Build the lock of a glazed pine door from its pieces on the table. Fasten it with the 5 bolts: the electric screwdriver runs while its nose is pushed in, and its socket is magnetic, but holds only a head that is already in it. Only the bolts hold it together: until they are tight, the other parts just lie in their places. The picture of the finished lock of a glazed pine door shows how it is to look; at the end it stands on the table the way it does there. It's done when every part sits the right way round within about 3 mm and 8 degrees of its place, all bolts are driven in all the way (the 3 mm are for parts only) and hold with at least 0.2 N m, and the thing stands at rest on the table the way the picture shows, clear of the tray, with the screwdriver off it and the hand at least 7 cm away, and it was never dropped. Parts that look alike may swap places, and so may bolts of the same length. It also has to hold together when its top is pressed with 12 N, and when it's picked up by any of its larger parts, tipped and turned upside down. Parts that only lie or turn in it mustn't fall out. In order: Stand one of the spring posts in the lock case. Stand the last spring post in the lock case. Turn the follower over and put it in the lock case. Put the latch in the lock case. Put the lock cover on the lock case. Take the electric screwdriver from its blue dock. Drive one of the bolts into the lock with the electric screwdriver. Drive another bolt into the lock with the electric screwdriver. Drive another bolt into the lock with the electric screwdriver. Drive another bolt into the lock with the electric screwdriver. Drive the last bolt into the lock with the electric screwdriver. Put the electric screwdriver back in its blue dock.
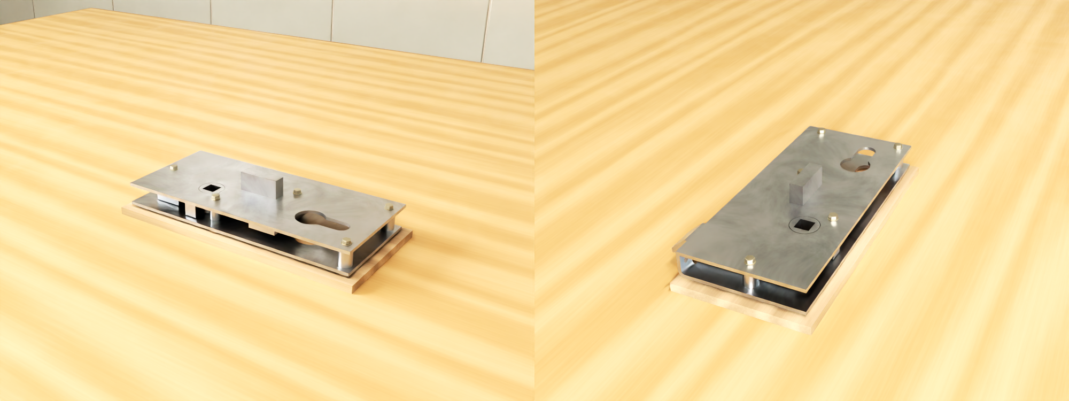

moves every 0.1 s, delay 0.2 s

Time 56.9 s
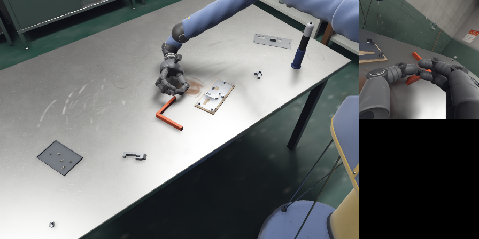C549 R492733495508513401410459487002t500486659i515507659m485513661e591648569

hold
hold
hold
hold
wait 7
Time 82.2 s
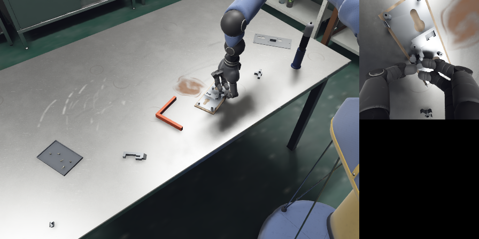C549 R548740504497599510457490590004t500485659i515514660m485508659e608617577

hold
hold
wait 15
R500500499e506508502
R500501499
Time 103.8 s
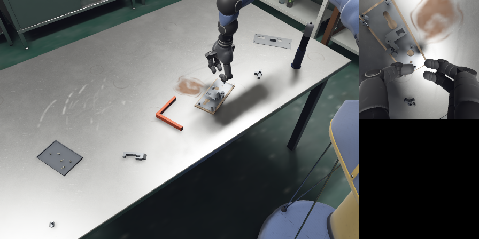C549 R542729520497600510457490590020t500478659i515521660m485520660e622622581

B500500551
B500500561
B500500568
B500500568
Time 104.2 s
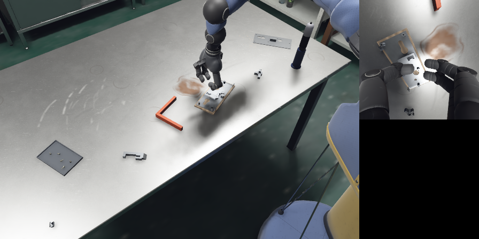C549 R526729502496600509446490584020t500478659i515521660m485520660e602622575

B500500566
B500500558
B500500546
B500500532
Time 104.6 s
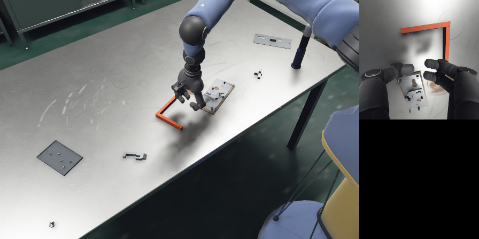C549 R506729472495599508431490572020t500478659i515521660m485520660e565622558

B500500516
hold
hold
hold
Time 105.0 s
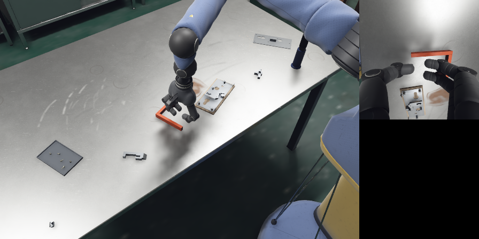C549 R500729460494599508426490566020t500478659i515521660m485520660e549622547

hold
hold
hold
hold
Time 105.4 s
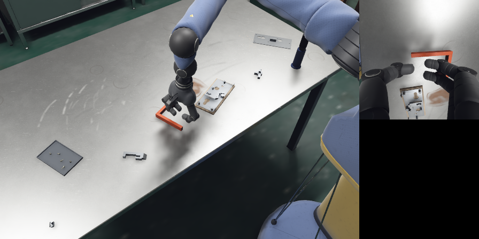C549 R499729460494600508426490566020t500478659i515521660m485520660e549622547

hold
hold
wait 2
R499498497500501500500
R493497491500504500500
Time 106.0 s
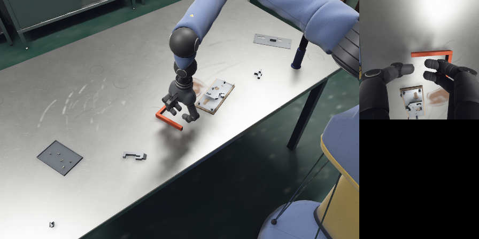C549 R500729460494600508426490566020t500478659i515521660m485520660e549622547

R485496484499507501500
R478495478499510501500
R474494473499513501500
R470493468498515501500e468478470
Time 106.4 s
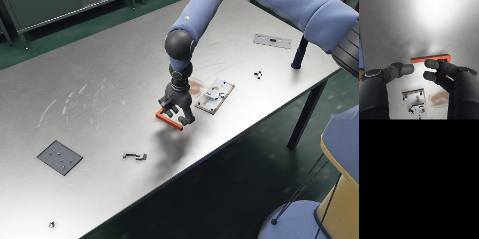C549 R495728455494600508431490572020t500478659i515521660m485520660e544619544

R468493466498516501500
R467492465498516501500
R467494466498516501500
R466495465498517501500e472488465
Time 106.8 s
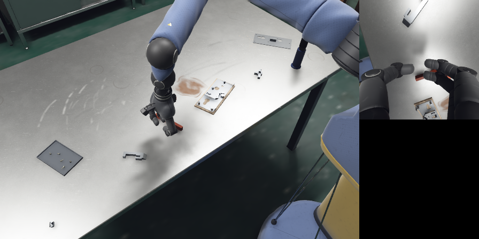C549 R481726441495600507449491586020t500478659i515521660m485521660e530609530

R466496465498517501500
R466495465498516501500
R466496466498516501500e476495464
R466497467498516501500
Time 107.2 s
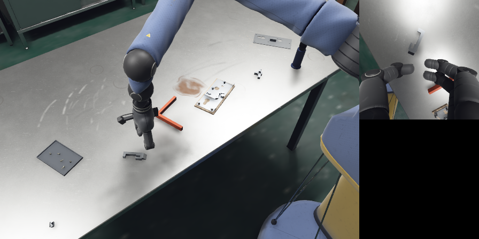C549 R466725426497600506472493596020t500478659i515521660m485521660e517604513

R466498466499516502500
R467498466499516501500
R466498465498517501500e480501460
R466499465498517501500
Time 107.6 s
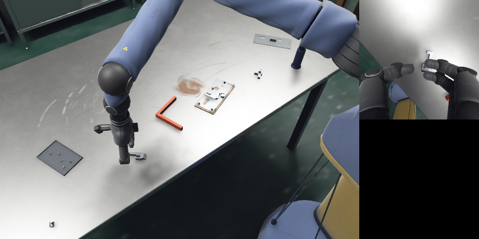C549 R453724413497600505493495600020t500478659i515521660m485521660e507602496

R465498465499516502500
R465500464499516501500
R466501464499516501500
R466503465499516501500
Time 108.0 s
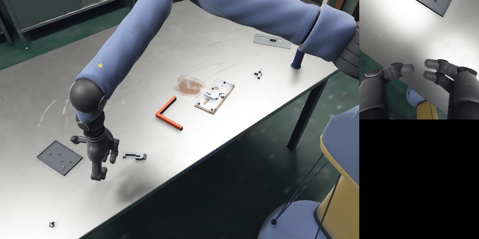C549 R435725396498600504522497598020t500478659i515521660m485521660e498602478

R466505465499517501500
R466509466499516501500e487516450
R467512467499515501500
R468514468499515502500
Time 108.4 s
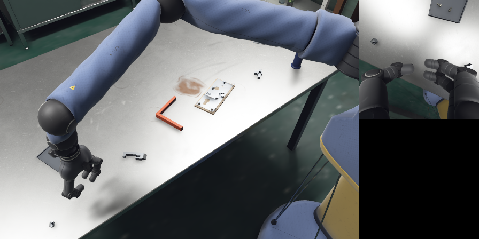C549 R420727380500600503545498589020t500478659i515521660m485521660e492607458

R471516470499515502500
R472514473499514501500
R475512475500512501500
R479510479500510501500
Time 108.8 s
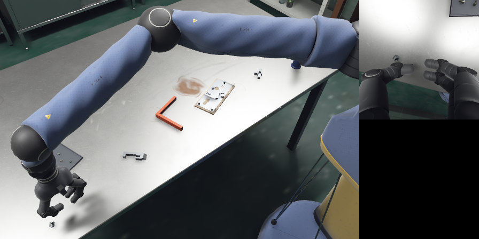C549 R406734367501600501564499577020t500478659i515521660m485521660e488615436

R483508482500508501500
R487506487500506502500
R491503490500505502500
hold
